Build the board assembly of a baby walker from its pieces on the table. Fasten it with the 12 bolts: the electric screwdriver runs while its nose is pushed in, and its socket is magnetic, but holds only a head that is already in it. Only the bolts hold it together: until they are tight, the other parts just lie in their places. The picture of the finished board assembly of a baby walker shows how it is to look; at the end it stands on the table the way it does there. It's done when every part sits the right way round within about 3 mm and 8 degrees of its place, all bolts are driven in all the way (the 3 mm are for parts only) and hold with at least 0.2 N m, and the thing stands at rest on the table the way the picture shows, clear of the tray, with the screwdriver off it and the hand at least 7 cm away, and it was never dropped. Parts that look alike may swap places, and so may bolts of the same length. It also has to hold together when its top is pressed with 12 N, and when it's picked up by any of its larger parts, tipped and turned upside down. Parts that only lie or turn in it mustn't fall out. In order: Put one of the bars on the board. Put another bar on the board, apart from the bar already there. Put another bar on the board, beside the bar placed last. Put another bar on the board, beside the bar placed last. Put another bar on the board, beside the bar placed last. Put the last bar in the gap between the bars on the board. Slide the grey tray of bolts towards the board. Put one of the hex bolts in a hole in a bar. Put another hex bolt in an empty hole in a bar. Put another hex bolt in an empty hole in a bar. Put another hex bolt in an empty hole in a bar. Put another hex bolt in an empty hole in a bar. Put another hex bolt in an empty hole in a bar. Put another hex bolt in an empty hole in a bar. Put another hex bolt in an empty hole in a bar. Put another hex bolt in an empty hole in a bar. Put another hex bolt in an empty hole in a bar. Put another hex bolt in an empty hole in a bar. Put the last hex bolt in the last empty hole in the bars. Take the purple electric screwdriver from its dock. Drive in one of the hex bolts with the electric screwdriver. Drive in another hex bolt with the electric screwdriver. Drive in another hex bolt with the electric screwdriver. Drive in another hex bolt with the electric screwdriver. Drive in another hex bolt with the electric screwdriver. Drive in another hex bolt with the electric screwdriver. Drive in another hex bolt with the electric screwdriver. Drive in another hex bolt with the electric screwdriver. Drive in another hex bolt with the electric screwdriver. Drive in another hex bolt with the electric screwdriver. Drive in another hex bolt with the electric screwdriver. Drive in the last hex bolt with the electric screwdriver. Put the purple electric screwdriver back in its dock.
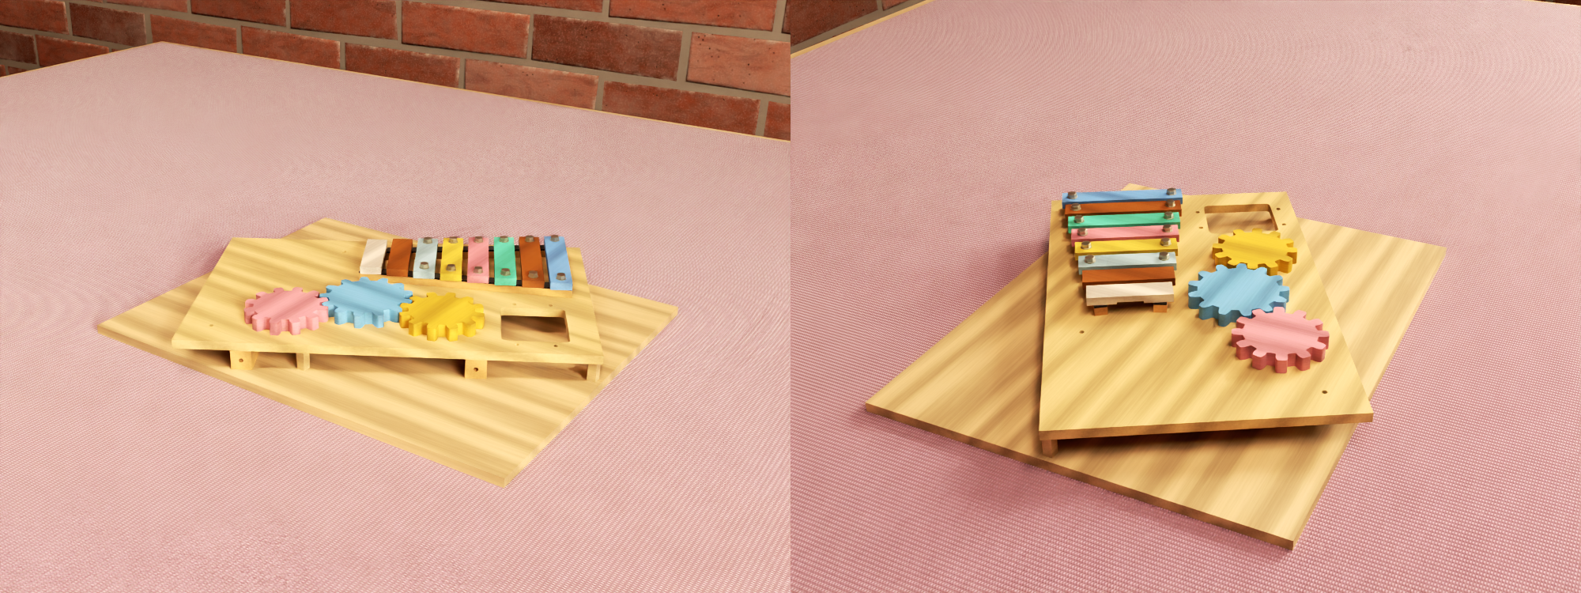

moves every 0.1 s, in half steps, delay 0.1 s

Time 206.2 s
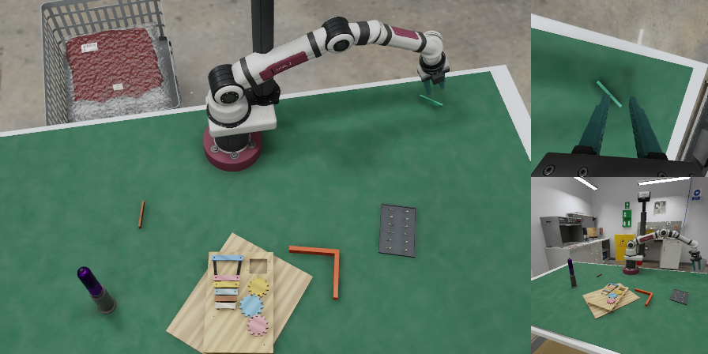C560 R623862537528594517593469520030

R502506503516530511500
R502508503516532511500
R501508502513530511500
R501510502514530512500
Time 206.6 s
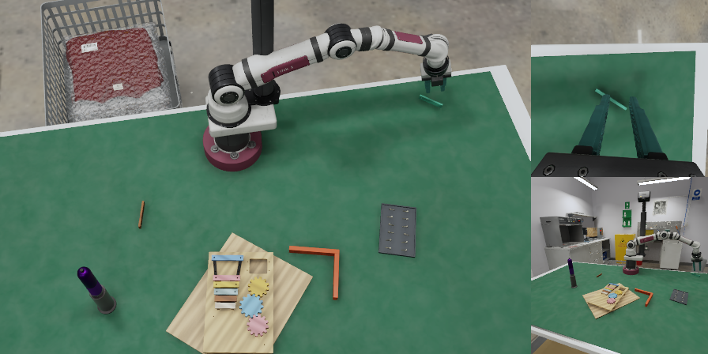C560 R623863537524595521597477494030

R502510503516530511500
R504512505514530509500
R502516503516532511500
R502518503516532511500
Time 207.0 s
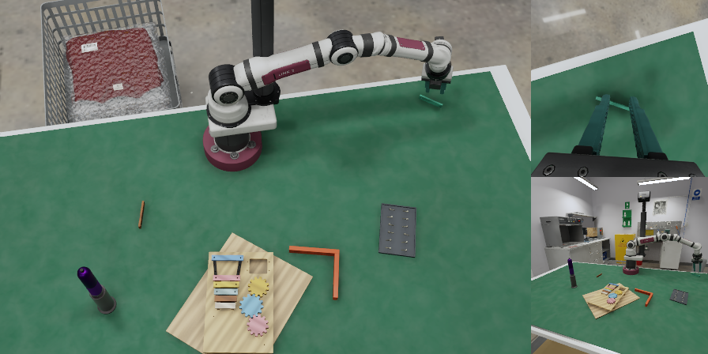C560 R624865538521594526595487470030

R502524503513530511500
R504524502510522507500
R503524500506512505500
R500518497
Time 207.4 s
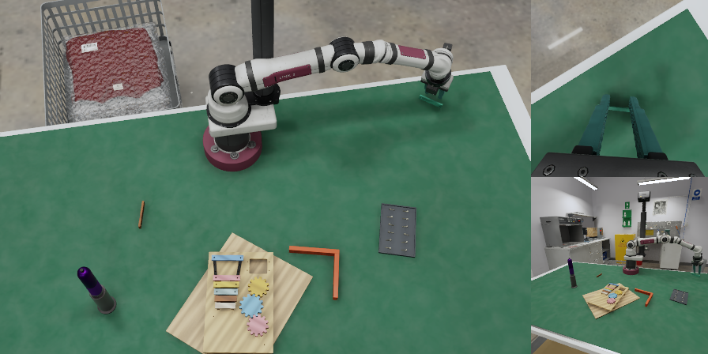C560 R624870539520593531587499450030

R494508492
R493500488
R493500488
R493502488
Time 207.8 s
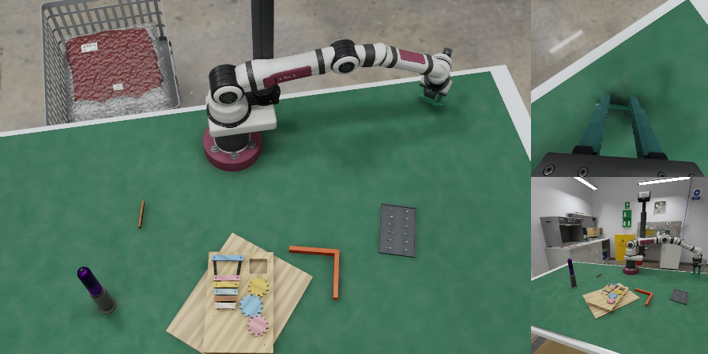C560 R624872537519593532586500448030

R493500490
R494500492
R494500492
R495500494500500500540
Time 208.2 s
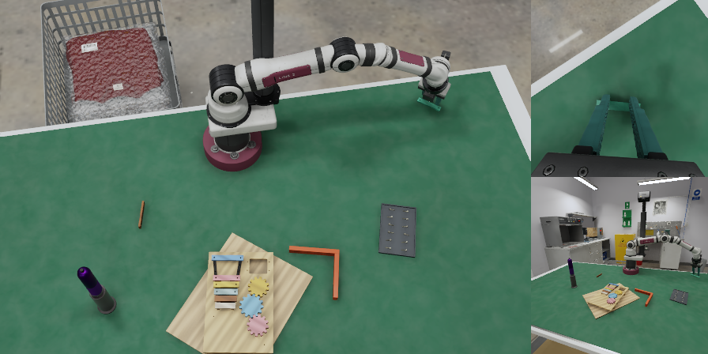C560 R622873535519593532586500448030

R498500497500500500540
R500500500500500500540
R500500500500500500533
R500500500
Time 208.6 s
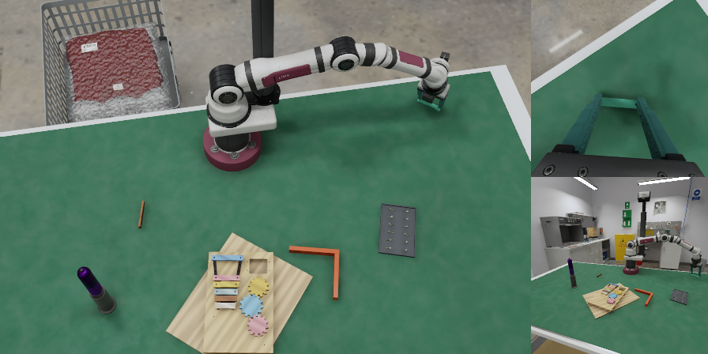C560 R622873534520593532586500448061

hold
hold
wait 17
R500502500
R500506500
